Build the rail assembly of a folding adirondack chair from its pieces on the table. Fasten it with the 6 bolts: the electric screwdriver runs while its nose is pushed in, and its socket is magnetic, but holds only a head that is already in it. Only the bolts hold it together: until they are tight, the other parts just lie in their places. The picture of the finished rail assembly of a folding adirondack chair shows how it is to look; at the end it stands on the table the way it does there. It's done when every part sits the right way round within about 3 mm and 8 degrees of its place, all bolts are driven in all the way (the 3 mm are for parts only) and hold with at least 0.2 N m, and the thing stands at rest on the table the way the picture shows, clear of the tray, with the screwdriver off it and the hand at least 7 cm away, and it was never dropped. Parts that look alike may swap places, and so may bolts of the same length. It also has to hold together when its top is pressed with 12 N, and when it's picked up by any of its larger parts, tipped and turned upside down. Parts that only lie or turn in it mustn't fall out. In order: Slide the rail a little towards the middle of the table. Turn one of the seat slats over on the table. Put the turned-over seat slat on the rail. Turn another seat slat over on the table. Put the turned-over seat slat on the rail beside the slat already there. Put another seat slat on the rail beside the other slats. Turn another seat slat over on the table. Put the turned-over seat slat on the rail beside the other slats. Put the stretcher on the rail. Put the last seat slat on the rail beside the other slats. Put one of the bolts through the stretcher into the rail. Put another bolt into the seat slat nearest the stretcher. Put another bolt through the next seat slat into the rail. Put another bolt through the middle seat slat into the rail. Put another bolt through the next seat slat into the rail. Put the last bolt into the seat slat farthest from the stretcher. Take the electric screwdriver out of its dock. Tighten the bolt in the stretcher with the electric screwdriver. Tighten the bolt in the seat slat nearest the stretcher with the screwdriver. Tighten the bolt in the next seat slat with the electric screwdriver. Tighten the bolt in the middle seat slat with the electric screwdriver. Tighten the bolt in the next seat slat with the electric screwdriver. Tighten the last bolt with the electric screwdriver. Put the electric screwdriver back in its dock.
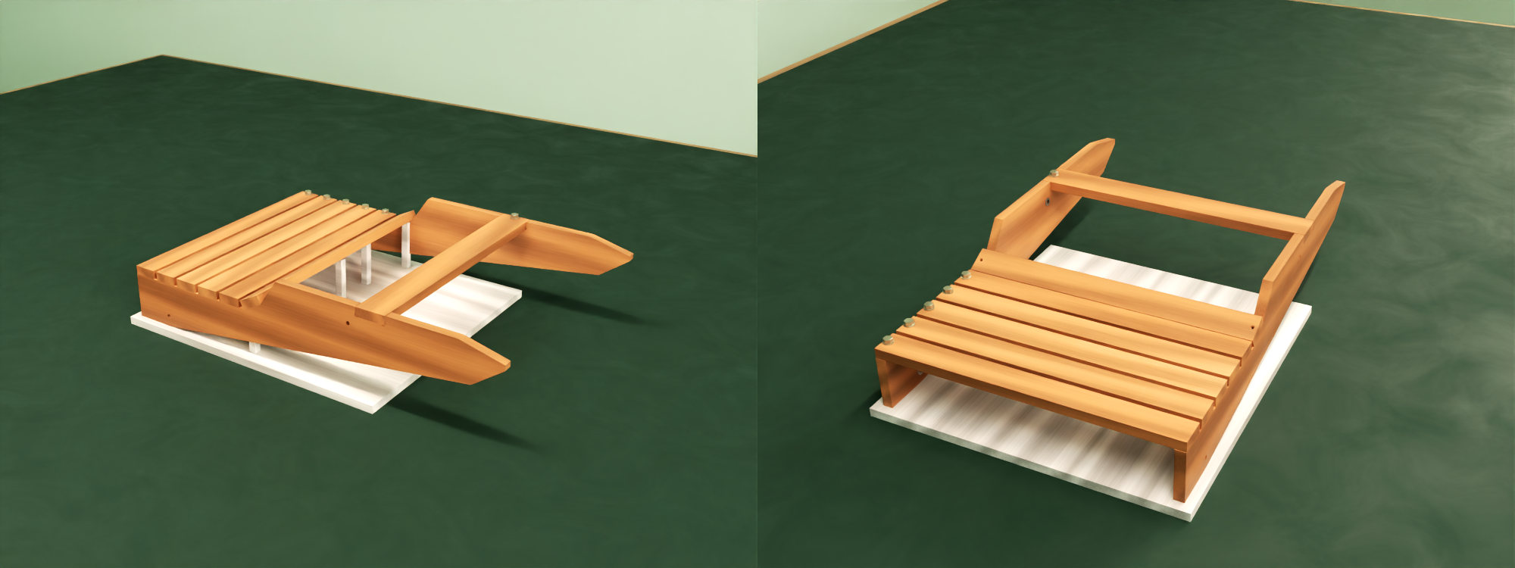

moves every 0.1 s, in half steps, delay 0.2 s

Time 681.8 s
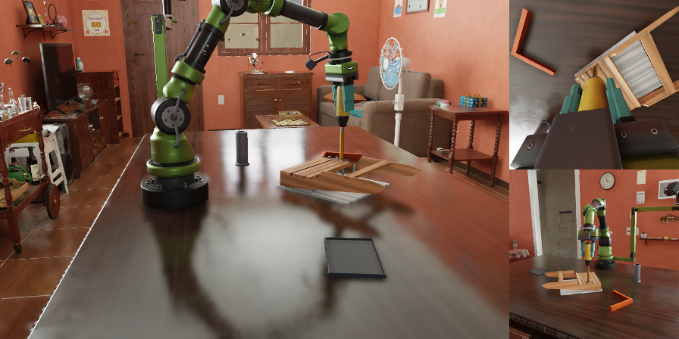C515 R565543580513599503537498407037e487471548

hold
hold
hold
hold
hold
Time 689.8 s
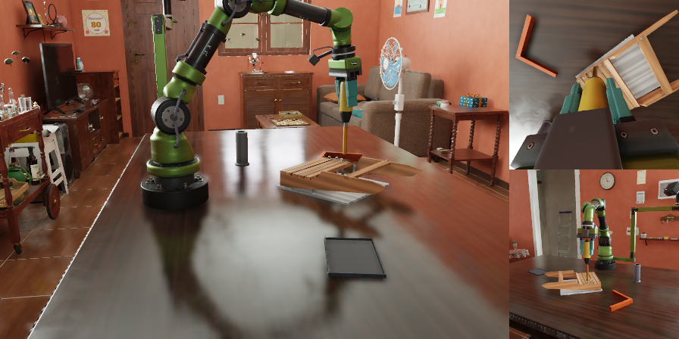C515 R567540580513599503536498407037e488472548

R490508501
R494506500501500501500
R499504501
hold
R500502500
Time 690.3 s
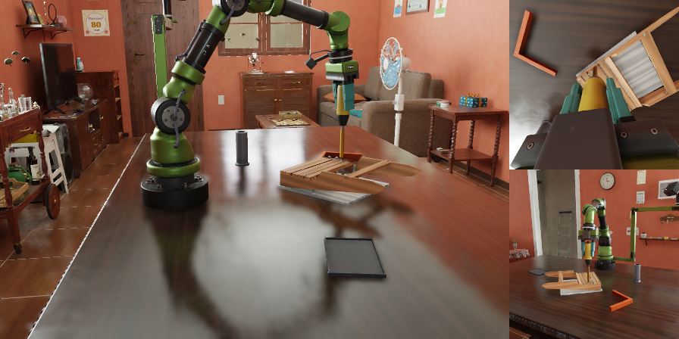C515 R565542580513599504536499407037e487471548

hold
hold
hold
hold
hold
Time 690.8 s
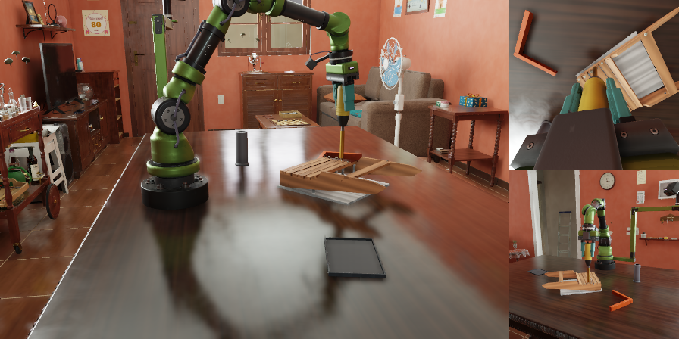C515 R565542580513599504536499407037e487471548

hold
hold
hold
R497500500
R496500498
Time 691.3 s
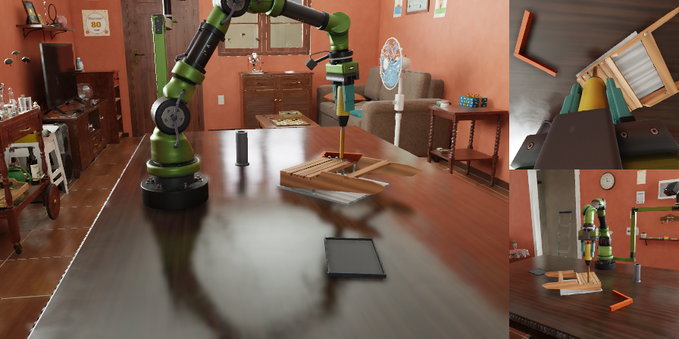C515 R565542580513599504536499407037e487471548

R496500496
hold
hold
hold
hold
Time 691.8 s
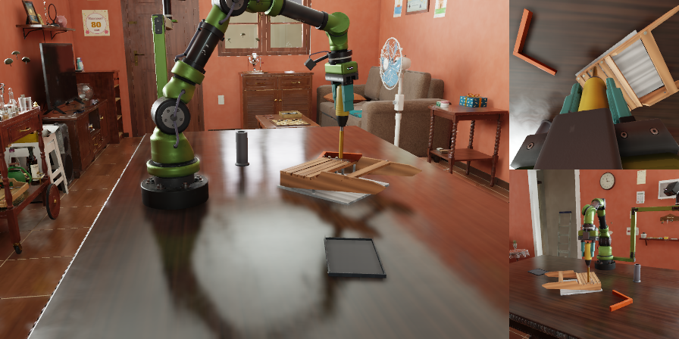C515 R565542580513599504536499407037e487471547

hold
hold
hold
R499502499
R497502497
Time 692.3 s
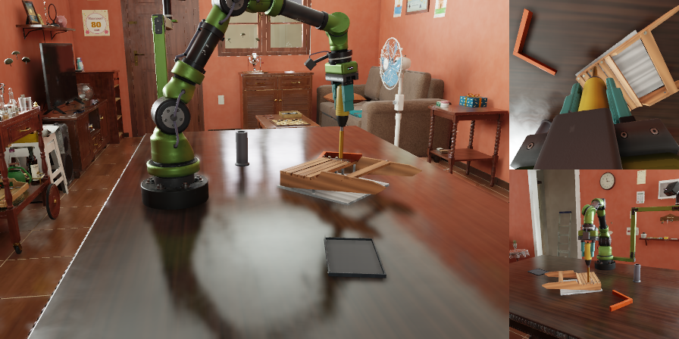C515 R565542580513599504536499407037e487471547

hold
hold
R499502499
hold
hold
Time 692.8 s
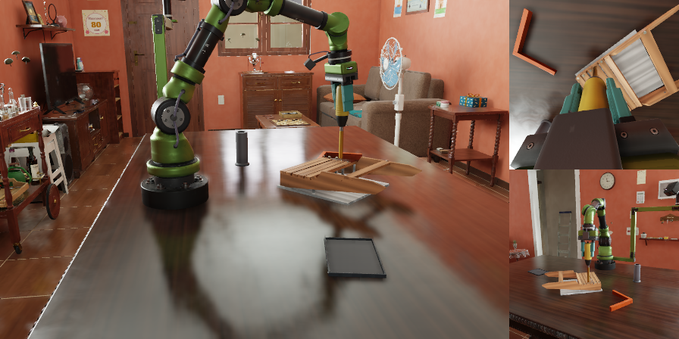C515 R564542579513599504536499407037e486471547

hold
hold
hold
R500502500
R501502501
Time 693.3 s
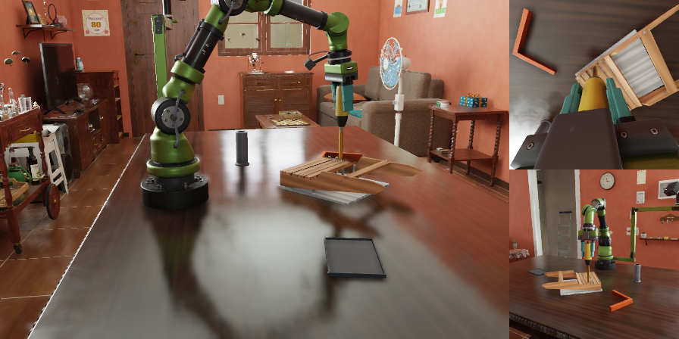C515 R564542579513599504536499407037e486471547

hold
R503502503
hold
R503500503
hold
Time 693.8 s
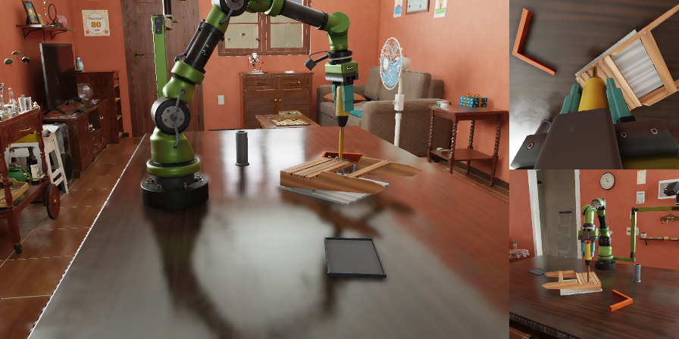C515 R565542580512599504536499407037e487471548

hold
hold
hold
hold
hold
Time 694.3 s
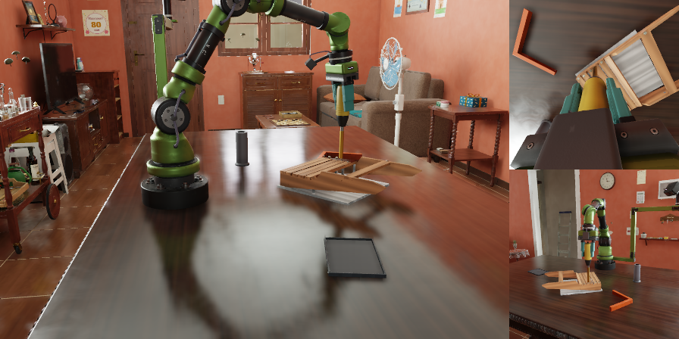C515 R565542580512599503536499407037e487471548

hold
hold
hold
hold
hold
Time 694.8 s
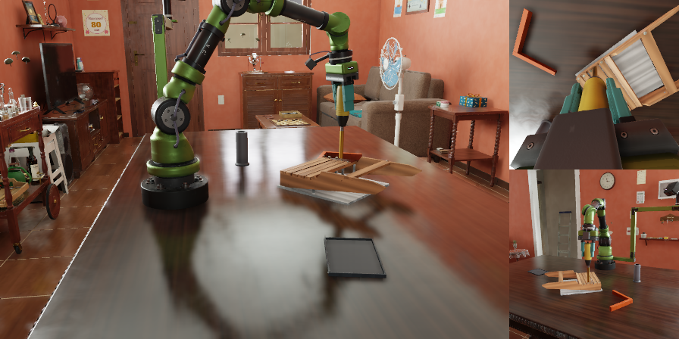C515 R565542580512599503536499407037e487471548

hold
hold
hold
hold
hold
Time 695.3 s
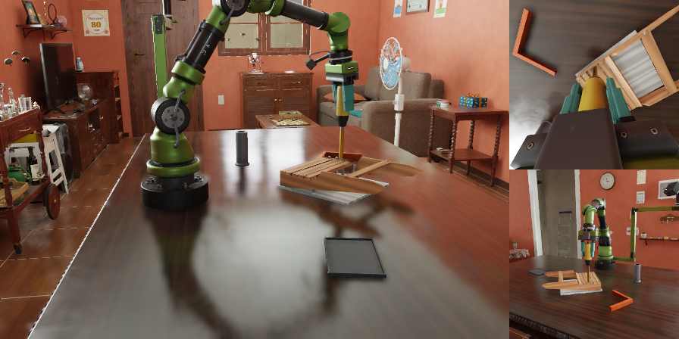C515 R565542580512599503536499407037e487471548

hold
hold
hold
hold
hold
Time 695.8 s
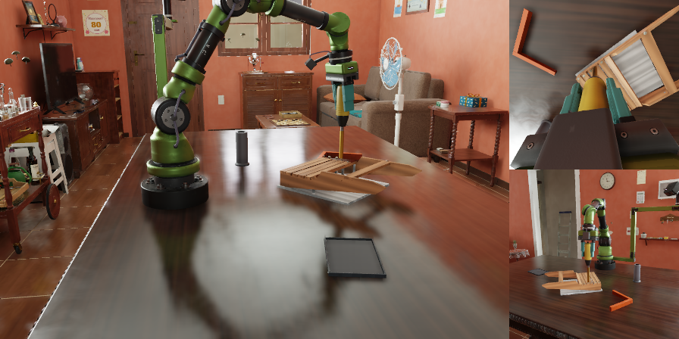C515 R565542580512599503536499407037e487471548

hold
hold
hold
hold
hold
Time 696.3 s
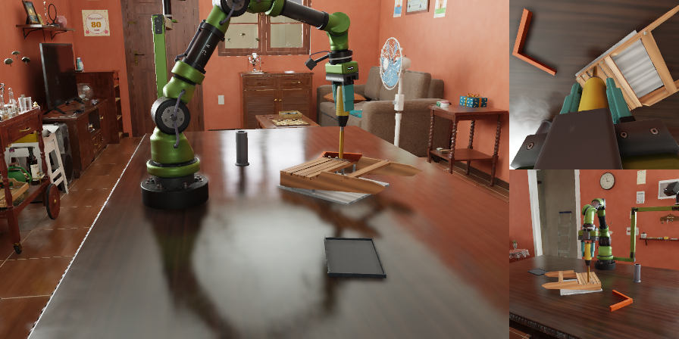C515 R565542580512599503536499407037e487471548

hold
hold
hold
hold
hold
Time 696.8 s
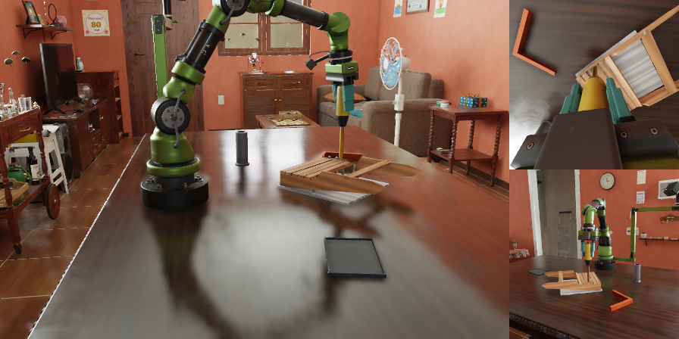C515 R565542580512599503536499407037e487471548

hold
hold
hold
hold
hold
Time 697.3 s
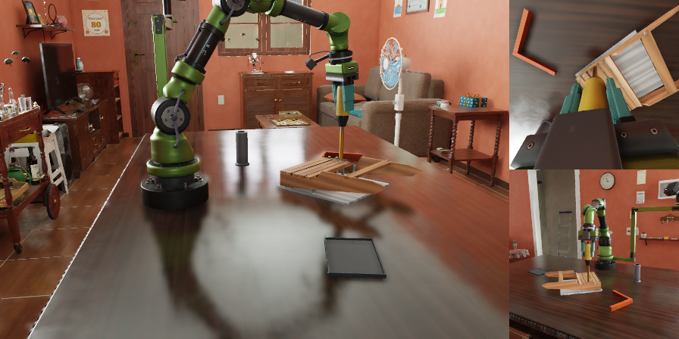C515 R565542580512599503536499407037e487471548

hold
hold
hold
hold
hold
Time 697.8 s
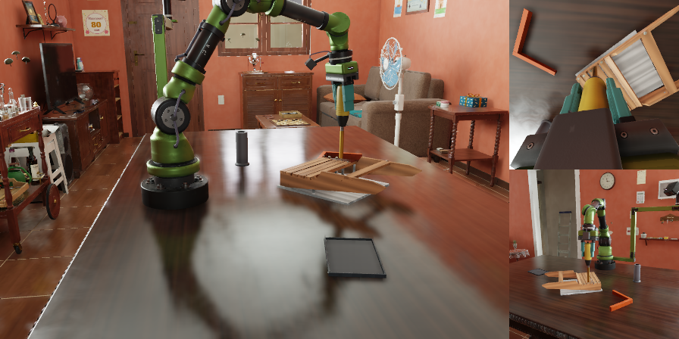C515 R565542580512599503536499407037e487471548

R499498501
R499496501
R500496500
R503496500
R506496500
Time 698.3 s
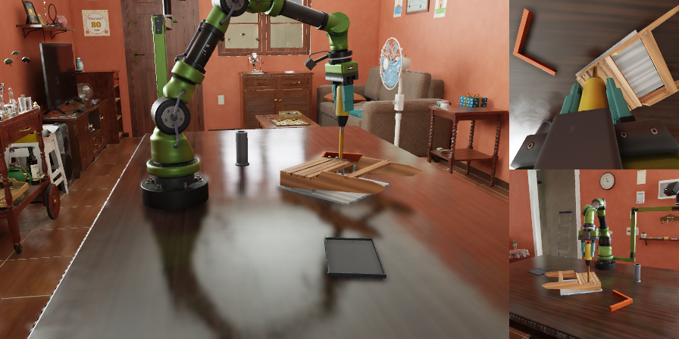C515 R565542580512599504536499407037e487471548

R504498502
hold
R500500500
hold
hold
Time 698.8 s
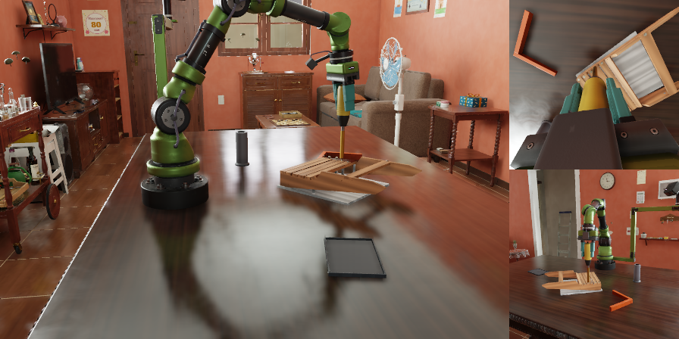C515 R565542580513599504536499407037e488472548

hold
hold
hold
hold
hold
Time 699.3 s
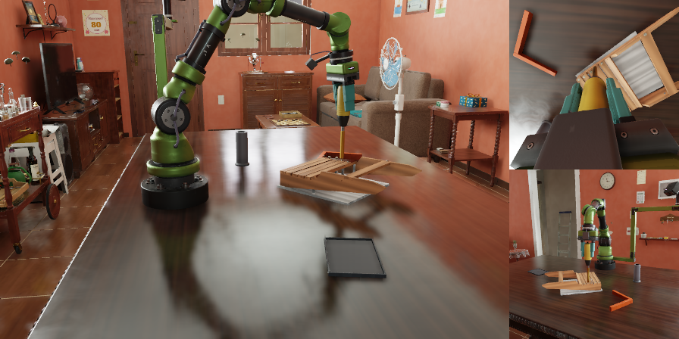C515 R565542580513599504536499407037e487471548

hold
hold
hold
R499500499
hold
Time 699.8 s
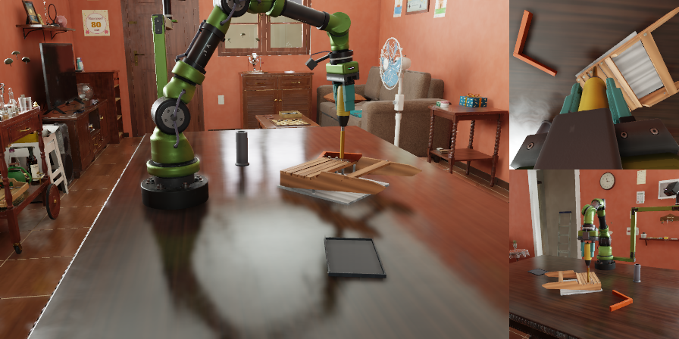C515 R565542580513599504536499407037e487471548

R497500497
hold
hold
hold
hold
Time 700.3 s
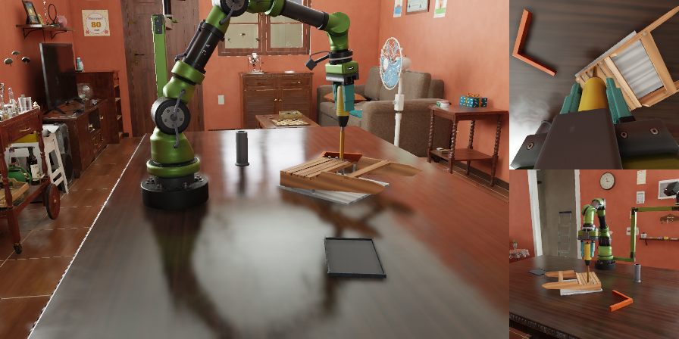C515 R565543580513599504536499407037e487471548

hold
hold
hold
R499500499
R497500497
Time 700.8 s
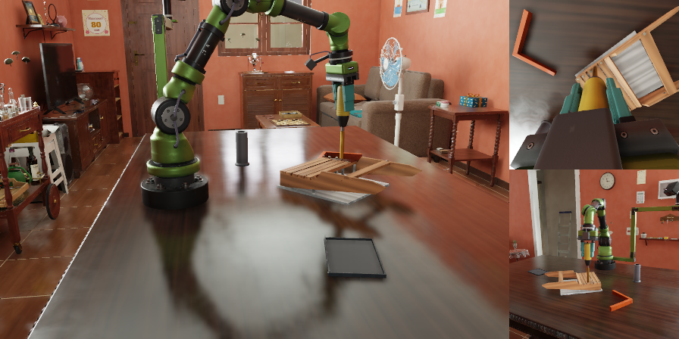C515 R565543580513599504536499407037e487471548

R497500497
R497500497
hold
hold
hold
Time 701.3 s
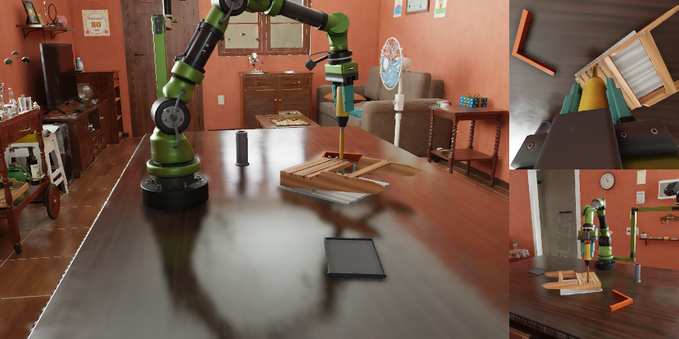C515 R565543579513599504536499407037e486471547

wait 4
R499500501
R500500503
R501500504
hold
R501500504
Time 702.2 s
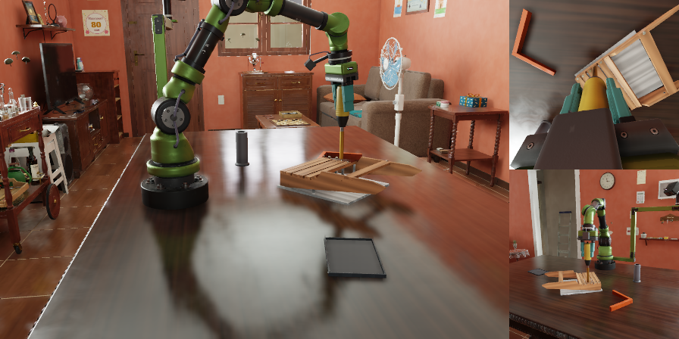C515 R565543579513599503536498407037e487471548

hold
hold
hold
hold
hold
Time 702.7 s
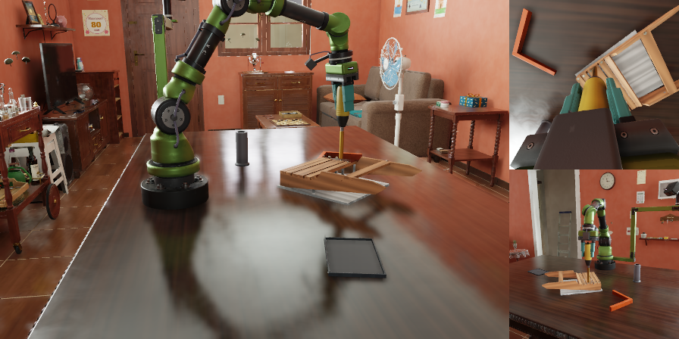C515 R565543580512599503536499407037e487471548

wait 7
R500502500
R501504501
R501506501
R501508501
R500508500
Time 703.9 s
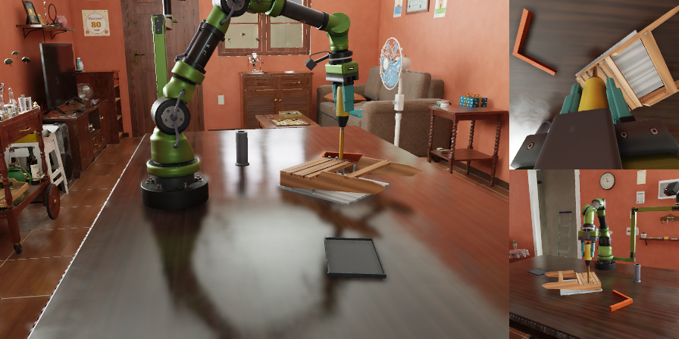C515 R565543580512599503536499407037e487471548

hold
hold
hold
R500504497
R501500499
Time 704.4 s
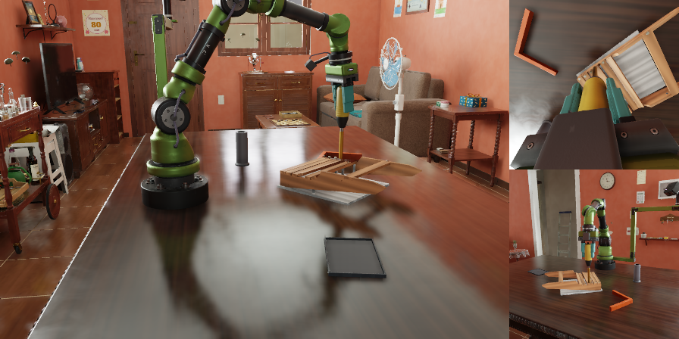C515 R565543580512599505536500407037e487471548

R501498499
hold
hold
hold
hold
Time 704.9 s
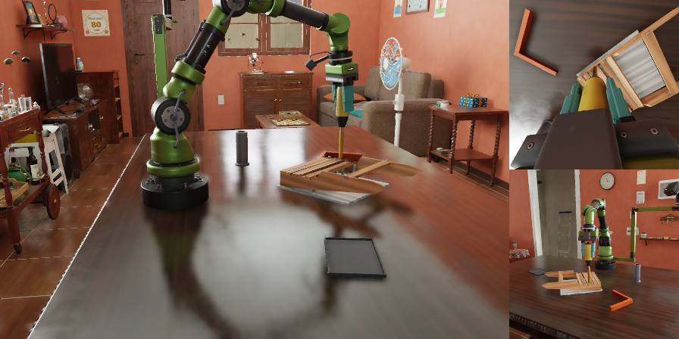C515 R565543580512599504536500407037e487471548

hold
hold
R501498499
hold
R501500499
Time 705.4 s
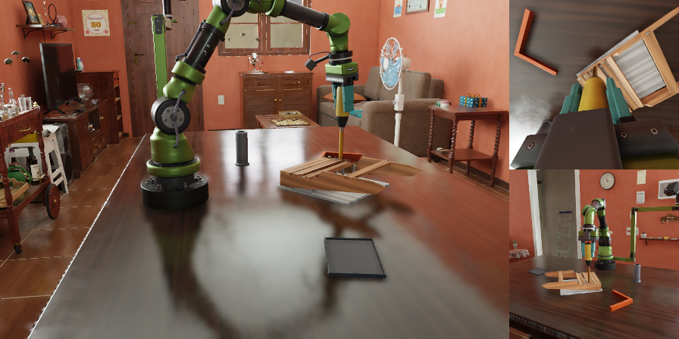C515 R565543580512599504536500407037e487471548

R501502499
hold
hold
hold
hold
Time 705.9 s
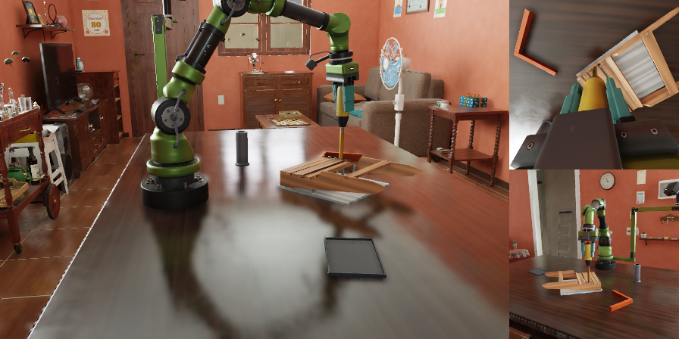C515 R565543580512599504536500407037e487471548

hold
hold
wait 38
R500500500
R500498500
R500496500
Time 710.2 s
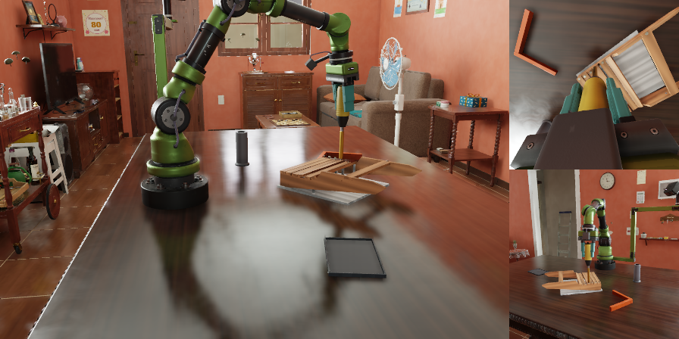C515 R565543580512599504536500407037e487471548

R499494501
R500492503
hold
hold
hold
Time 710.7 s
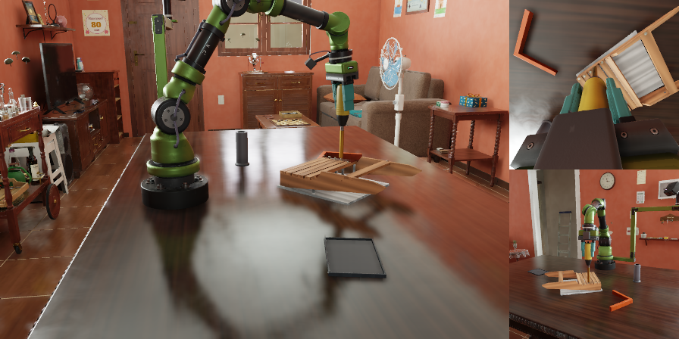C515 R565542580512599503536499407037e487471548

hold
hold
hold
hold
hold
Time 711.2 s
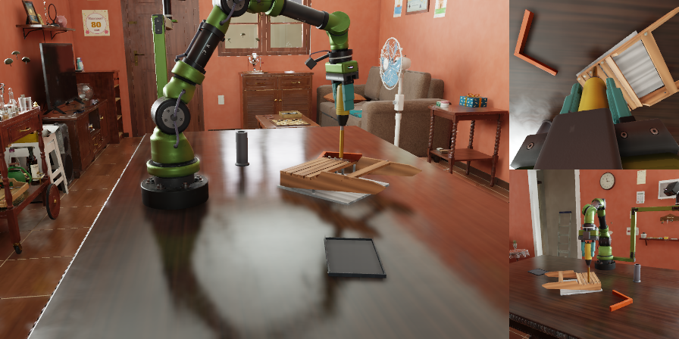C515 R565542580513599504536499407037e487471548

hold
hold
hold
hold
hold
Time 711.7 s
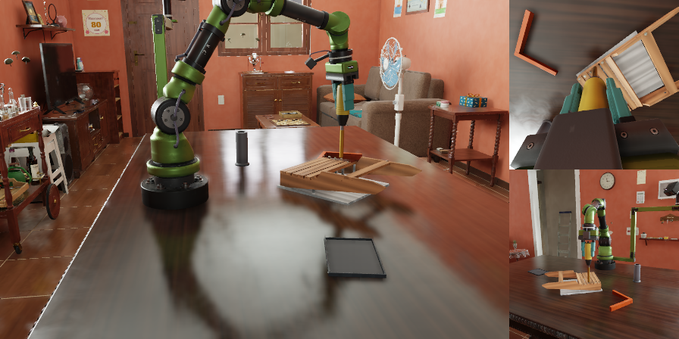C515 R565542580513599504536499407037e487471548

hold
hold
hold
hold
hold
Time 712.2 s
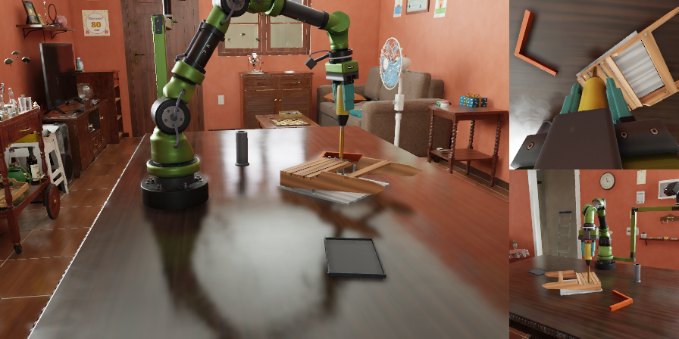C515 R565542580513599504536499407037e487471548

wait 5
R499498499
R500498497
R500498497
R500498497
hold
R501496499
hold
hold
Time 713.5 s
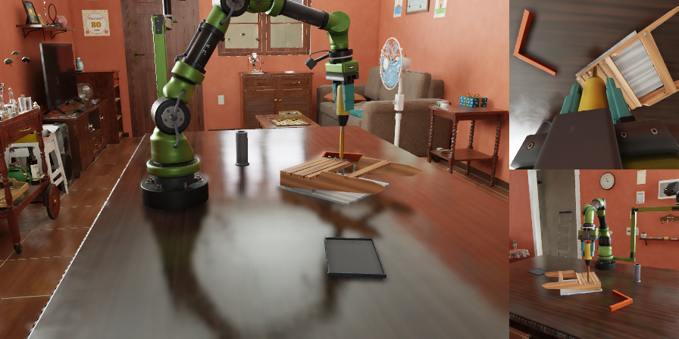C515 R565542580513599504536499407037e487471548

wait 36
R501496499
R503492500
R507490502
R508490503
R507490502
